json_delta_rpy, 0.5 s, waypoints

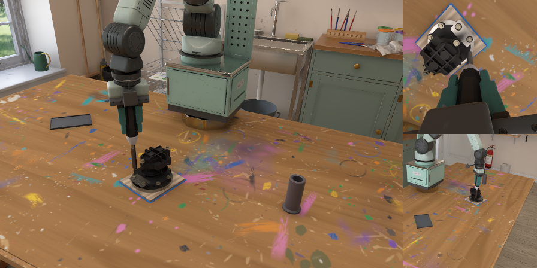R 463 -9 168, 0 1 -100, 69 -72 -1, 30. Camera 1057 463 545, -80 -37 -47, -43 90 3

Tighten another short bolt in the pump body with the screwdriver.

{"arm": {"position": {"x": -6.7, "y": -3.0, "z": -0.1}, "rotation": {"roll": -0.3, "pitch": 0.2, "yaw": 3.3}, "grip": 0.00}}
